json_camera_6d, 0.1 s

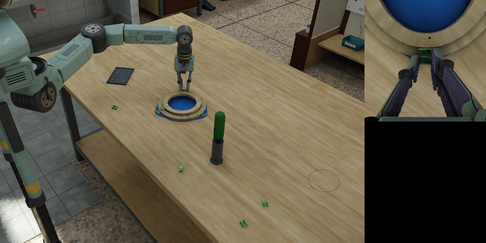R 10 -159 1632, 0 79 62, -100 -5 7, 19. Base. Camera 927, 0 -78 -62
{"arm": {"position": [0.010, -0.159, 1.632], "rotation": [-0.089, 0.617, -0.782, -0.996, -0.053, 0.072], "gripper": 0.019}, "base": [0.000, 0.000, 0.000]}

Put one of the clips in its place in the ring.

{"arm": {"position": [0.008, -0.156, 1.633], "rotation": [-0.089, 0.617, -0.782, -0.996, -0.053, 0.072], "gripper": 0.012}, "base": [0.000, 0.000, 0.000]}
